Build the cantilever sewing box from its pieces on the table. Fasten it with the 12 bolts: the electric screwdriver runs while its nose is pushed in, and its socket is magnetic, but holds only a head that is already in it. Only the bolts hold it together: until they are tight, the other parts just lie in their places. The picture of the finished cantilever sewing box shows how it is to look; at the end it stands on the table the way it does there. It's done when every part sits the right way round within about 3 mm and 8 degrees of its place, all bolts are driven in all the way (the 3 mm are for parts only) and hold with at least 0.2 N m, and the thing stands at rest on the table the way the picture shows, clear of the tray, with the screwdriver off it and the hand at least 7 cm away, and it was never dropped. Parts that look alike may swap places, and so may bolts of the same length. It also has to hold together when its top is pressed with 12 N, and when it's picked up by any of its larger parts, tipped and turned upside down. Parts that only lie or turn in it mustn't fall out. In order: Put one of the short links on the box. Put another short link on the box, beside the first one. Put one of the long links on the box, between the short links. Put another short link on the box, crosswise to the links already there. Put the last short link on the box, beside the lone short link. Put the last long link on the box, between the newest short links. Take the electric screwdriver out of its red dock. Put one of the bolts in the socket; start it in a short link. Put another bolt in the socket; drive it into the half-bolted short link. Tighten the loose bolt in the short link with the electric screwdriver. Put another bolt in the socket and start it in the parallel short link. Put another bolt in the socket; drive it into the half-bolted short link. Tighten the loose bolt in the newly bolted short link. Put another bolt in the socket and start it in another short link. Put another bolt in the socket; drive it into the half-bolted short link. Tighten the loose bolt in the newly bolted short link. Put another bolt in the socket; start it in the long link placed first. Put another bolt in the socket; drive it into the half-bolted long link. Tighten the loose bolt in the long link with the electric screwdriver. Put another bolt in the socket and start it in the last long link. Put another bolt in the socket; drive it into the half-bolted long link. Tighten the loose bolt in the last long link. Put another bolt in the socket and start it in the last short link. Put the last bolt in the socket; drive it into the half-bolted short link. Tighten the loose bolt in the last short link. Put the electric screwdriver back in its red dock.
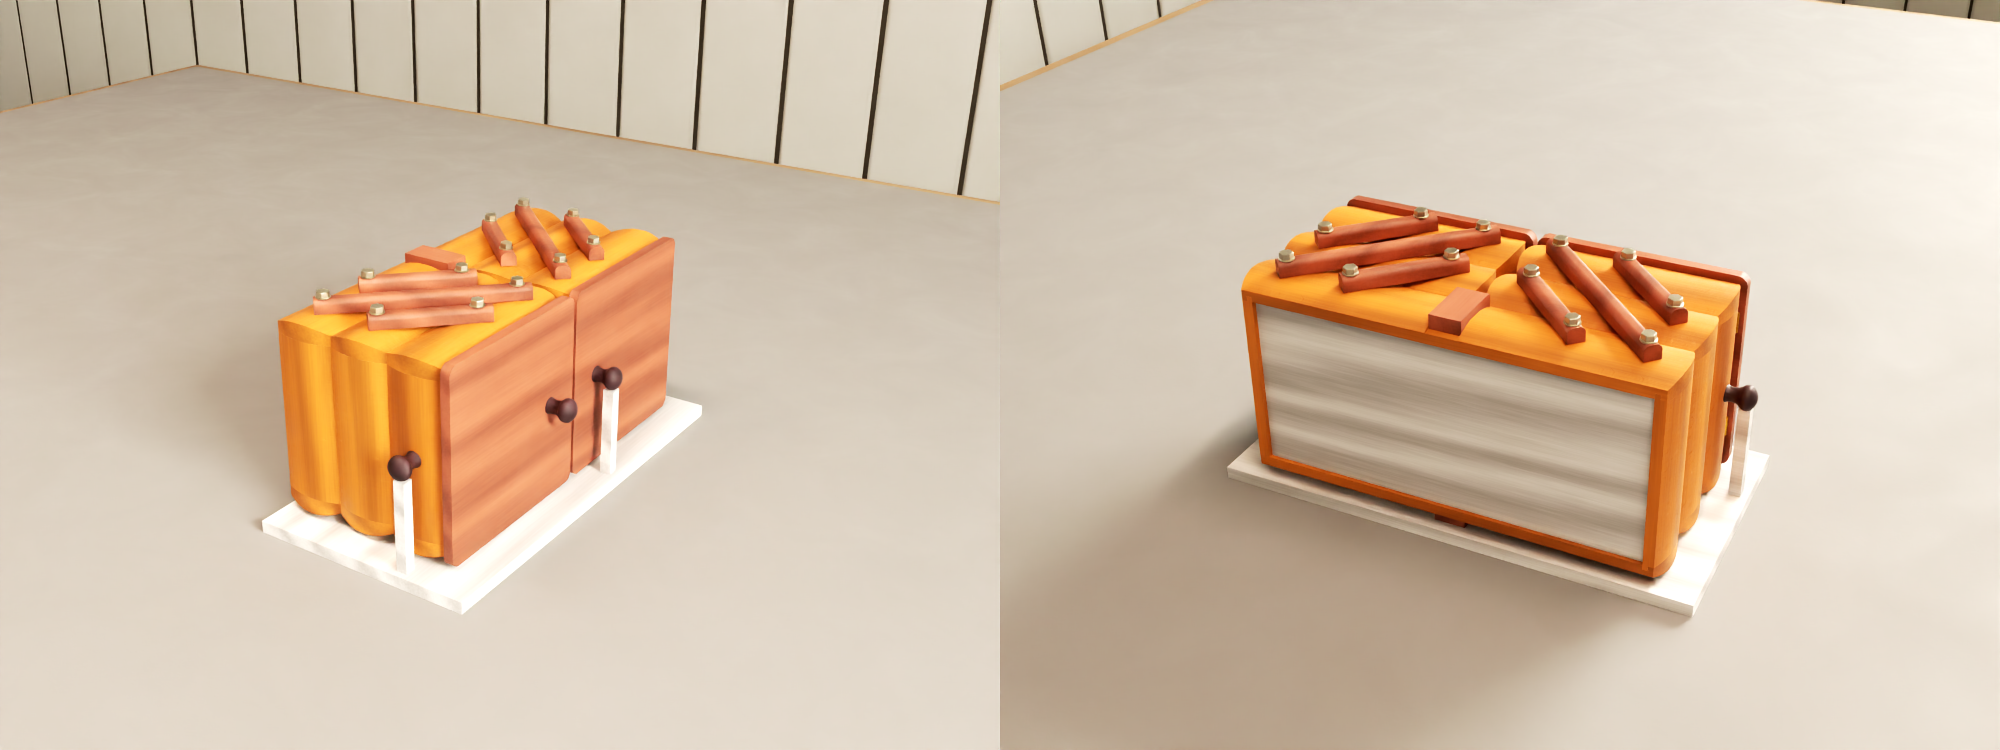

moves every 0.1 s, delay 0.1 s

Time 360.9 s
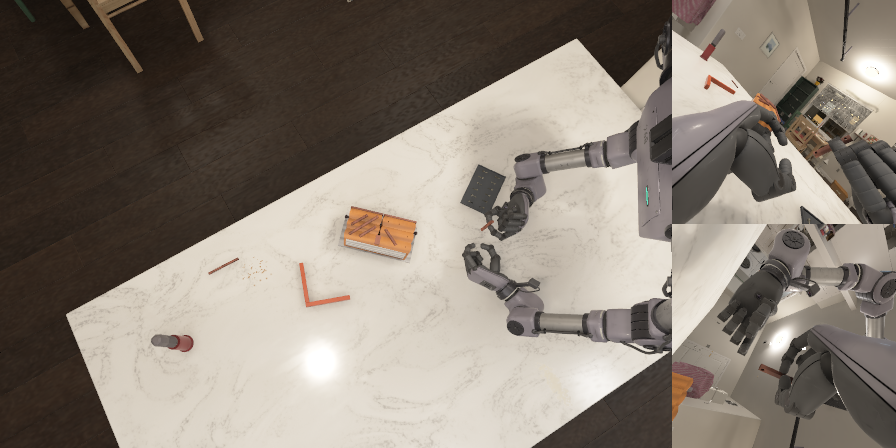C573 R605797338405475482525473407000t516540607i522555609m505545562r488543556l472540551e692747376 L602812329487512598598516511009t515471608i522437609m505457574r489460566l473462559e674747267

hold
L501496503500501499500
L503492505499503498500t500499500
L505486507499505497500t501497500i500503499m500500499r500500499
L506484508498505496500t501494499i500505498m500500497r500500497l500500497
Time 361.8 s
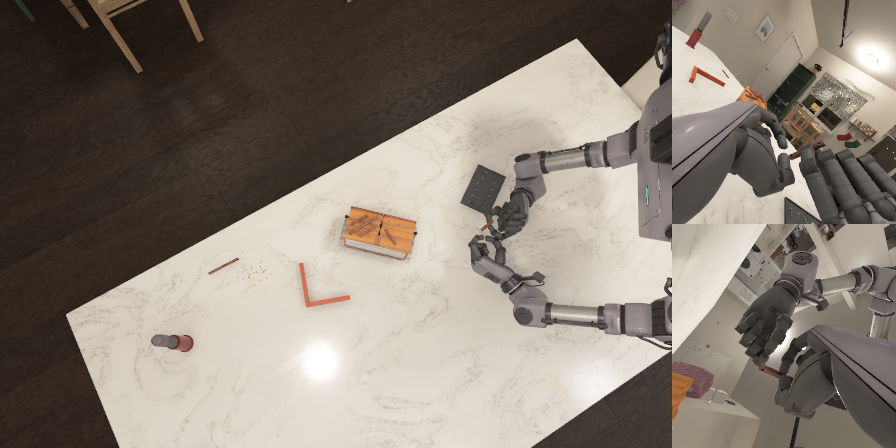C573 R605797338405475482525473407000t516540607i522555609m505545562r488543556l472540551e692747376 L605804334497516599600509502000t517462605i522445606m505457570r489460562l473462556e684743270

L499500509
L500501508
L501501505
L500501502
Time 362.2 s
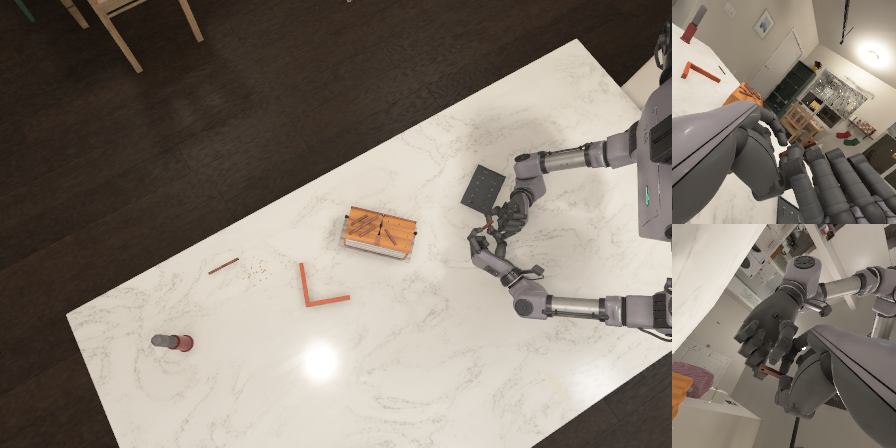C573 R605797338405475482525473407000t516540607i522555609m505545562r488543556l472540551e692747376 L605804338498516599600509501006t515469608i522438609m505457574r489460566l473462560e684743273

hold
L500500501
hold
hold
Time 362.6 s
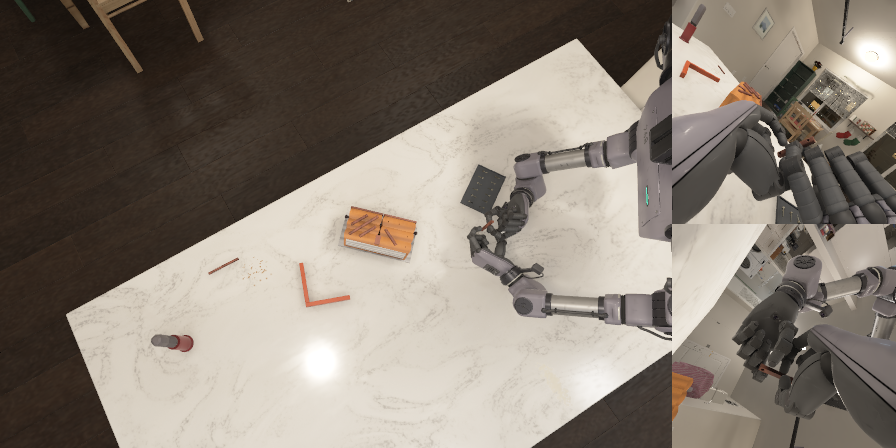C573 R605797338405475482525473407000t516540607i522555609m505545562r488543556l472540551e692747376 L605804338498516599600509501006t515469608i522438609m505457574r489460566l473462560e684743273

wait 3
Lt500498500
Lt500495500i500504500
Lt500494500
Lt500496500i499505500
Lt500498500i499505500
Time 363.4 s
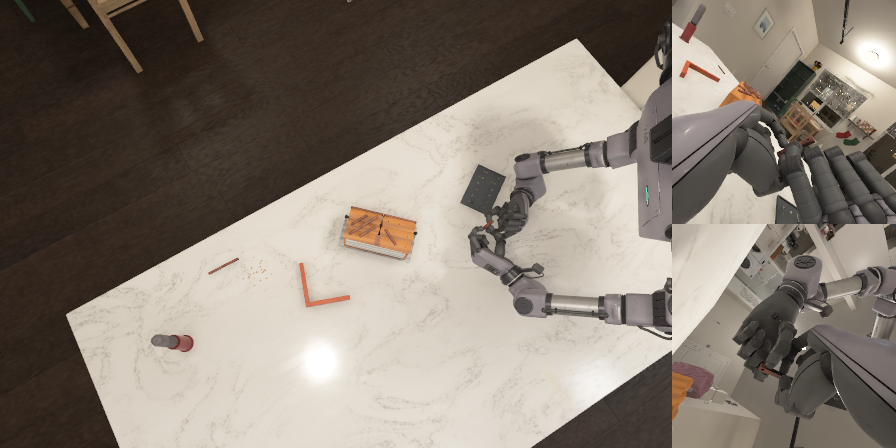C573 R605797338405475482525473407000t516540607i522555609m505545562r488543556l472540551e692747376 L605804339498516599600509501000t515464609i522442609m505457574r489460566l473462560e684743274

Lt500498500i500505500
Lt500497500i500499500
Lt500499499i500502499
Lt501497497i500505497m500500497r500500497l500500498
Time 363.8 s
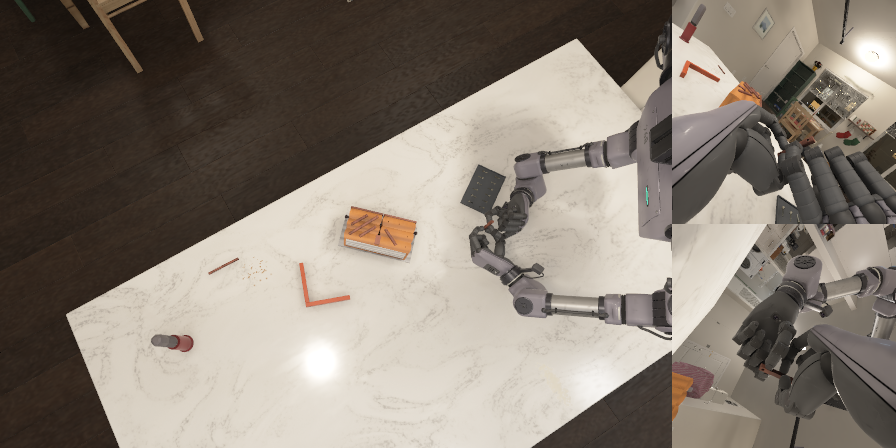C573 R605797338405475482525473407000t516540607i522555609m505545562r488543556l472540551e692747376 L605804338498516599600509501000t515462609i522443610m505457574r489460566l473462560e684743274

Lt501494496i499509495
Lm500500497r500500497l500500497
Lt501493497m500500497r500500497
Lm500500497r500500497l500500498
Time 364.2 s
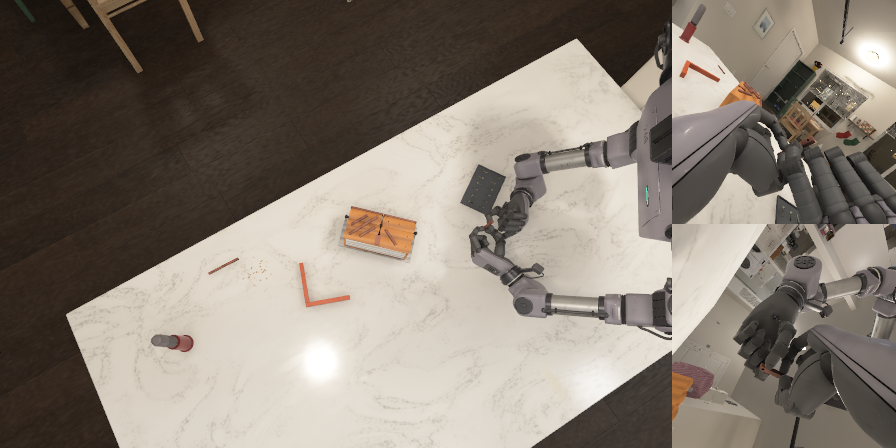C573 R605797338405475482525473407000t516540607i522556609m505545562r488543556l472540551e692747376 L605804338498516599600509501000t515462608i522445609m505457570r489460562l473462557e684743274

Lm500500497r500500497l500500498
Lm500500497r500500497l500500498
Lm500500497l500500498
Lm500500497r500499497l500499498
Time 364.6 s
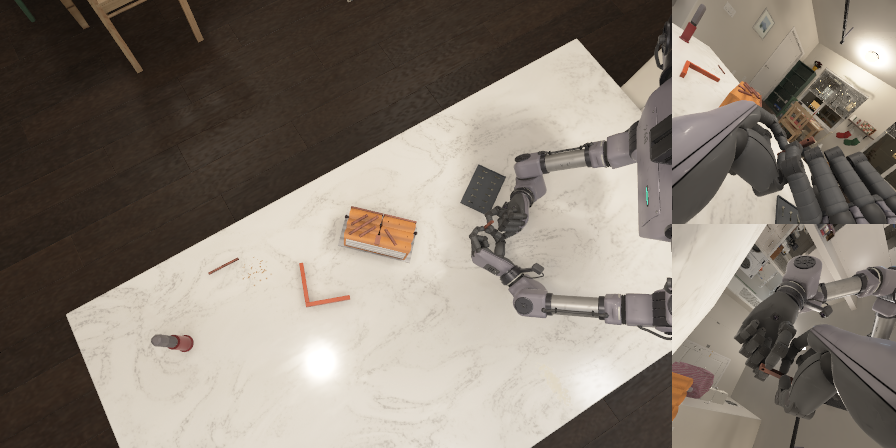C573 R605797338405475482525473407000t516540607i522556609m505545562r488543556l472540551e692747376 L605804338498516599600509501000t515462608i522445609m505457566r489460559l473462554e684743274

Li499508495m500500497l500499498
Lm500499498l500499498
Lm500499498r500499499l500499498
Lm500499499
Lr500499499l500499499
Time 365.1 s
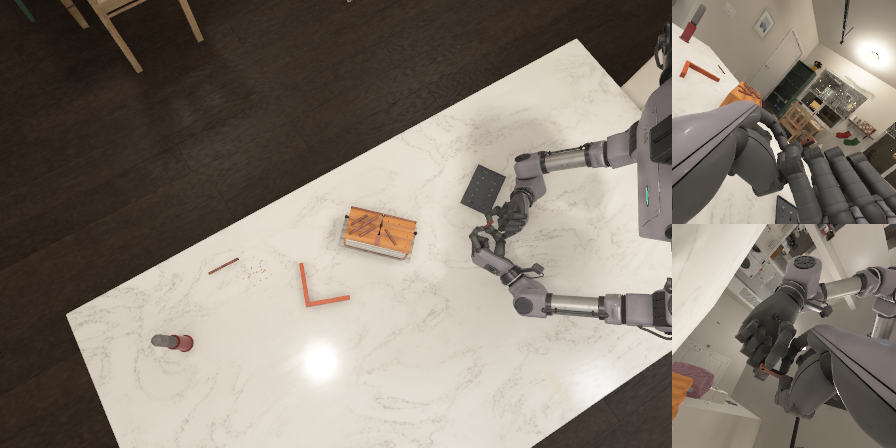C573 R605797338405475482525473407000t516540607i522556609m505545562r488543556l472540551e692747376 L605804338498516599600509501000t515462608i522445609m505456563r488458556l472461551e684743274

Rt502506498i499494497
Rt502505498i500495497
Rt501503499i500497498
Rt500501500i500499500
Rt500499500i500501500
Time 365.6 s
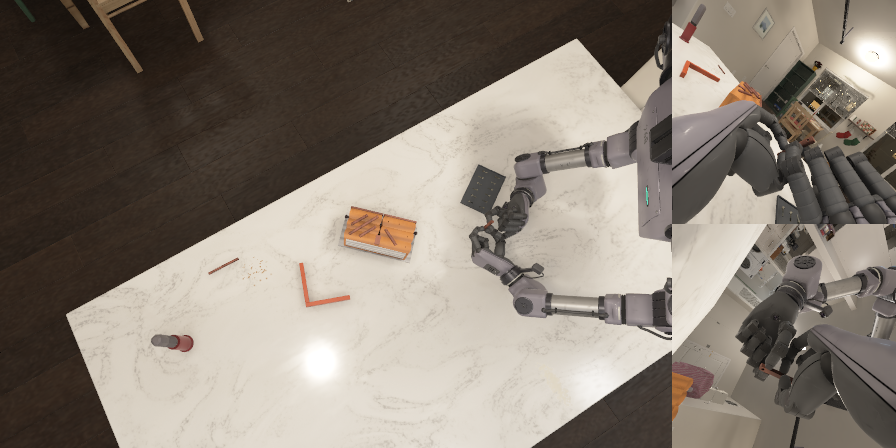C573 R605797338405475482525473407000t516540608i522556609m505545562r488543556l472540551e692747376 L605804338498516599600509501000t515462608i522445609m505455563r488457556l472460551e684743274

Li499509495
Rt500498500i500501500
Ri500502500
Rt500497500i500503500
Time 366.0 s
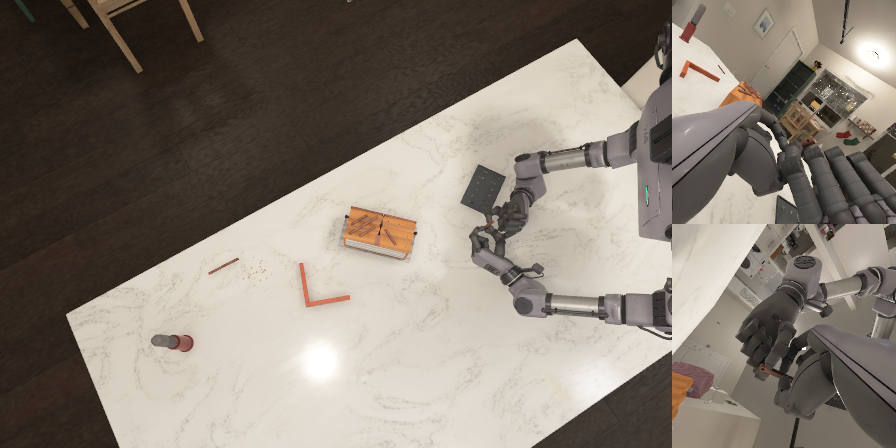C573 R605797338405475482525473407000t516538608i522557609m505545562r488543556l472540551e692747376 L605804339498516599600509501000t515462608i522445610m505455563r488457556l472460551e684743274

hold
Rt500497500i500501500m500499503r500499503l500499502
Rm500498507r500498506l501498505
Rt500496501i500502501m500499508r500497507l501498507
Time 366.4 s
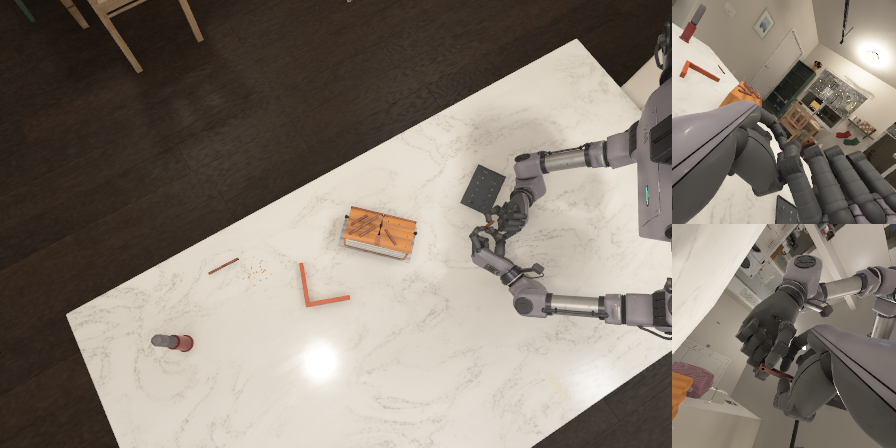C573 R605797338405475482525473407002t516535608i522560609m505545563r488543556l472540551e692747376 L605804339498516599600509501000t515462608i522445610m505455563r488457556l472460551e684743274

Rt499495501i500503501m500499507r500498506l500499505
Rm500500505r500499504l500500504
Rt500498500i500502500
hold
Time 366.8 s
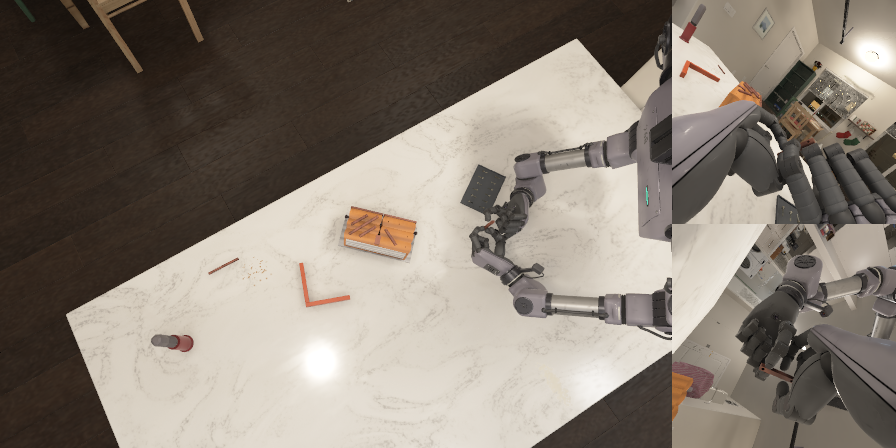C573 R605797338405475482525473407007t515531609i522562610m505543572r489540564l473538558e692747376 L605804339498516599600509501000t515462608i522445610m505455563r488457556l472460551e684743274

Rr500500501
Rt500499500i500501500
R501500501
R503500501m500500501
R508501502 L499499499499501500500
R512503502500500501500t500501500i500499500 L497496496497502500500
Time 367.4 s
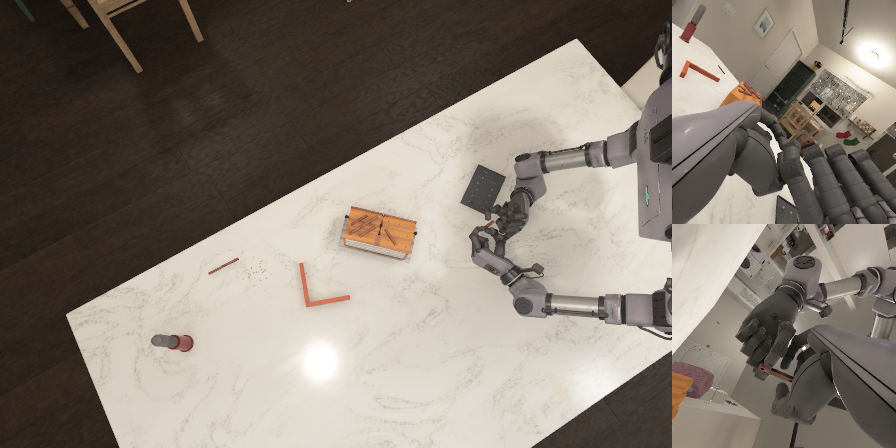C573 R606797338405475482525473407009t515529608i522564610m505543574r489540566l473538559e693747376 L605804339498516599600509501000t515462608i522445610m505455563r488457556l472460551e684743273

R515505504502500503500 L493492491493504499500
R514505505506501505500t500503500i500497500 L489486486489506499500
R509503507512501509500t500501499i500499499 L483481481484509499500
R504501508517501514500t501503498i500497498m500500498r500500499l500500499 L480478477481511499500
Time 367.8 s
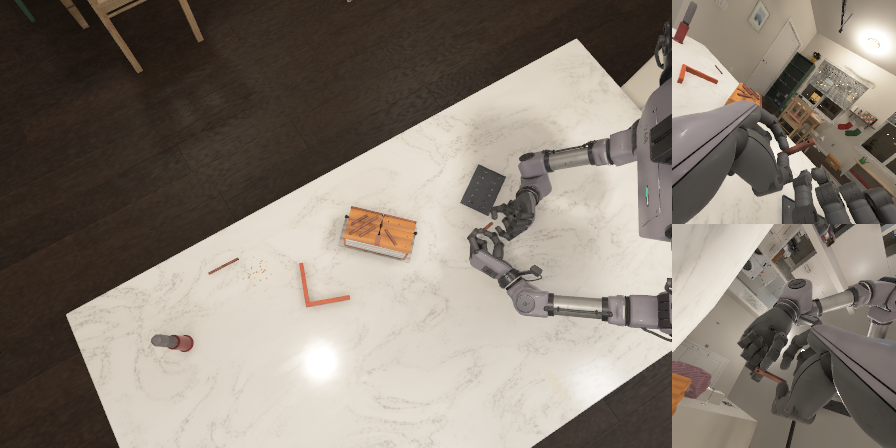C573 R612798340406471481526480405006t515531608i522562610m505543575r489540566l473538559e695747378 L602801334505527596599507493000t515462608i522445610m505455563r488457556l472460551e687742272

R498500508521501518500t501506498i500494497m500500497r500500497l500500497 L477476476480511498500
R495499508523501519500i500495498m500500497 L477476477480510498500
R494498508523501520500t500506498i499495498m500500497r500500497l500500498 L480477479480510499500
R493498509523501521500t500503500i500498500m500500497r500500497l500500498 L485480483483509499500
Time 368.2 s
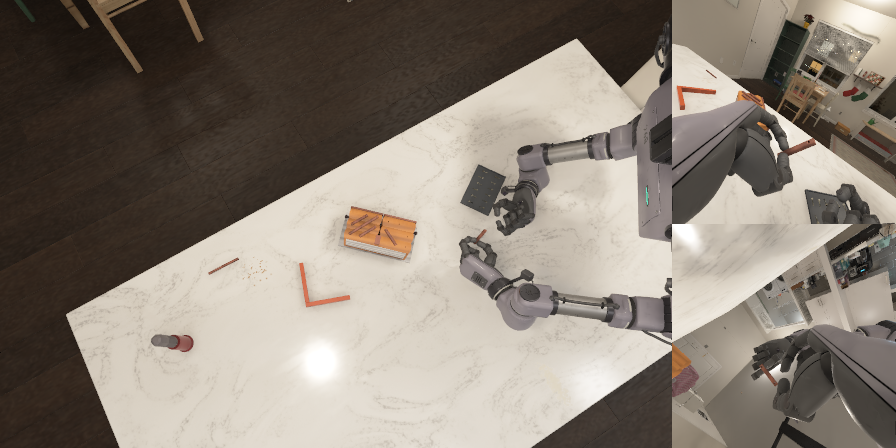C573 R612797343416455470525517405000t516536606i522556607m505543571r489540563l473538557e695747382 L594792324520553583597501476000t515462608i522445610m505455563r488457556l472460551e684743270

R493498509522501521500t500504499i500496499m500500497r500500497l500500498 L490487489489506499500
R494498509522501521500t500501500i500498500m500500497r500500497l500500498 L494493493493504499500t502493497
R494497509522500522500t499496502i500503503m500500503r500500502l500500502 L498497496
R493496510522500522500t499495503i500505504m500500506r500500506l500500505
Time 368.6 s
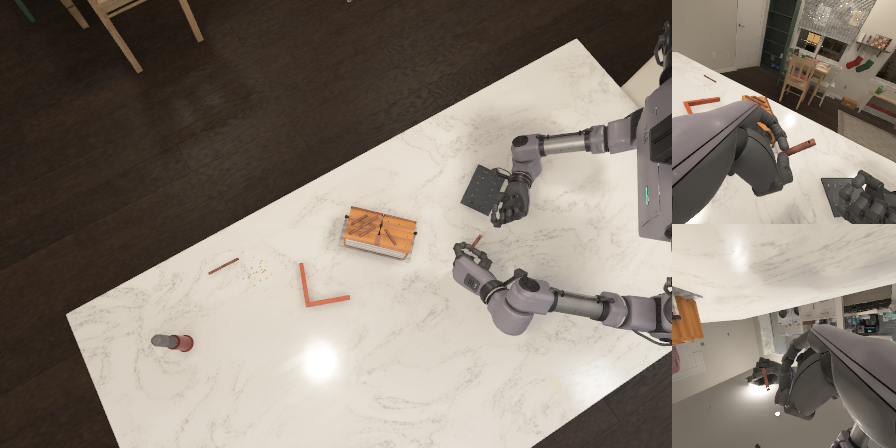C573 R610796346431443454513552416000t516540606i521553606m505543568r489540560l473538554e694747385 L590787319527564572595495469000t515462608i522445610m505455563r488457556l472460551e680745270

R493496510521499522500 L500500500
R494496509521499522500t500498501i500502501
R493496509521499522500i500501500
R494496508520498522500t500498500i500502500
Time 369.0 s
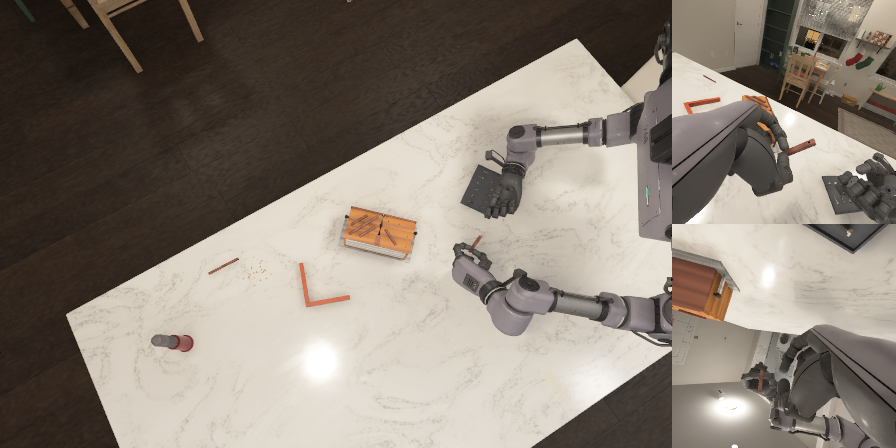C573 R608795349452442435493577437001t515535608i522558610m505543574r489540566l473538559e694747388 L590787319527564572595495469000t515462608i522446610m505455563r488457556l472460551e680745270

R494496508520498522500 Li499508494
R493495508521497523500t500498500
R493495509521497522500
R493495508521497523500i500501500
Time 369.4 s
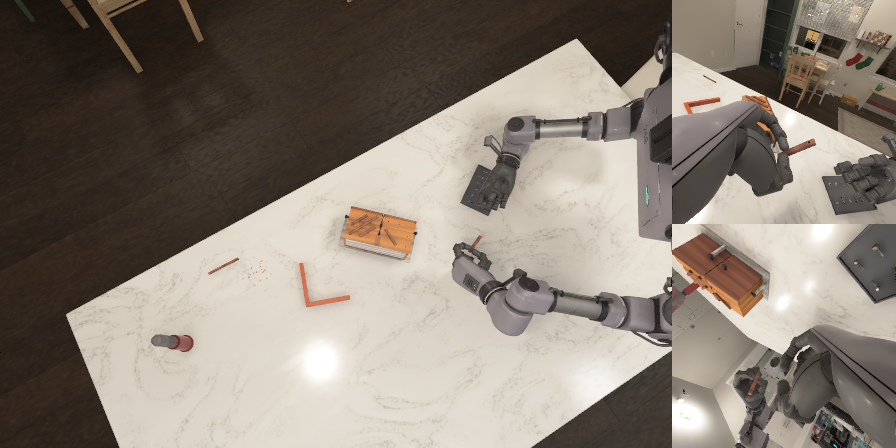C573 R606793351470450419471586457003t515533608i522560610m505543574r489540566l473538559e694747390 L590787319527564572595495469000t515462608i522446609m505455563r488457556l472460551e680745270

R493495507520496522500t500499500
R493495506520496522500t500498500i500502500
R493494507520496522500
R495494507520495521500
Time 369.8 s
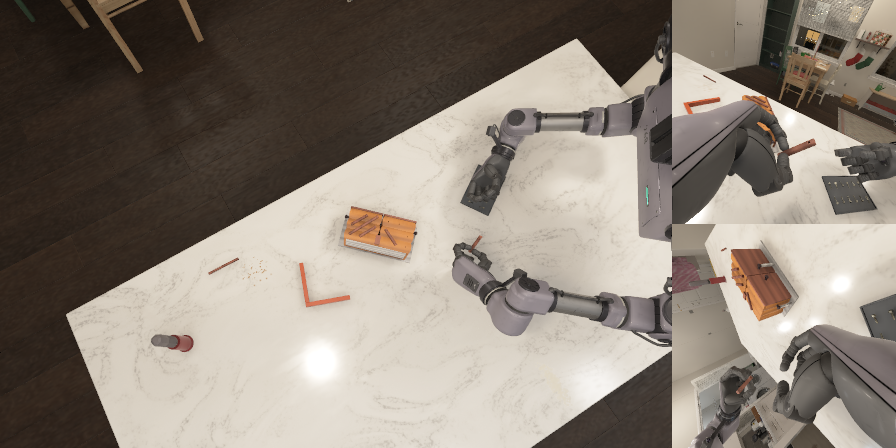C573 R604792354489470405445581481005t515532608i522561610m505543574r489540566l473538559e695746391 L590787319527564572595495469000t515462608i522446609m505455563r488457556l472460551e680745270

R495494507521494522500
R495494506521494522500t500499500
R495494506521494522500
R495493506521494521500 Lt503493497
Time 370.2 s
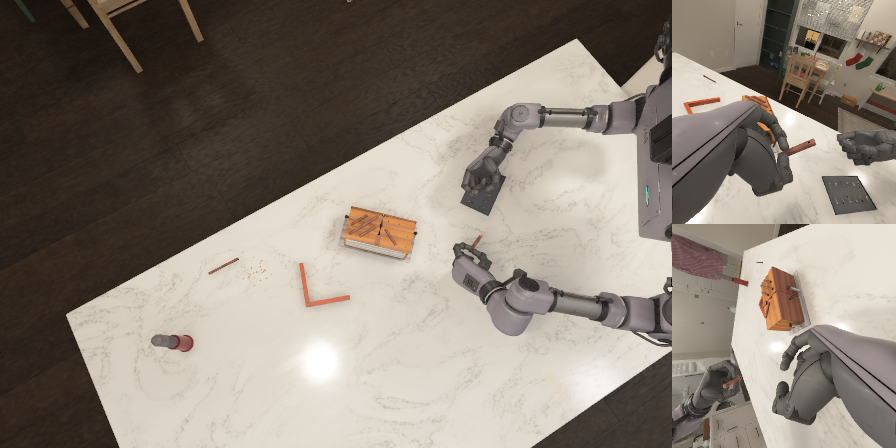C573 R602791357503503400420560499007t515531608i522562610m505543574r489540566l473538559e696746391 L590787319527564572595495469000t515462608i522446609m505455563r488457556l472460551e680745270

R495493505521493520500
R494493505522493520500
R494493505522493520500 L500500500
R495493505522493519500
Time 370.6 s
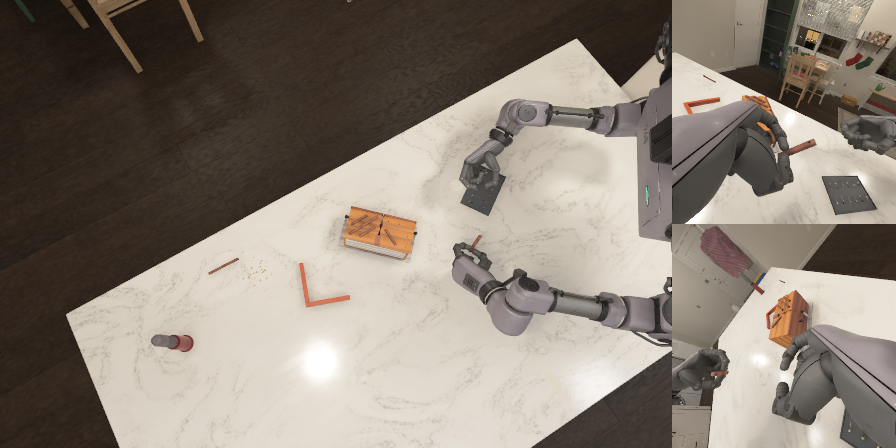C573 R600789360507536407406533505007t515530608i522562610m505543574r489540566l473538559e698746387 L590787319527564572595495469000t515462608i522446609m505455563r488457556l472460551e680745270

R497494504520493518500 Lt502493497
R497495503518494515500
R498497502512496511500
R499498501507497507500
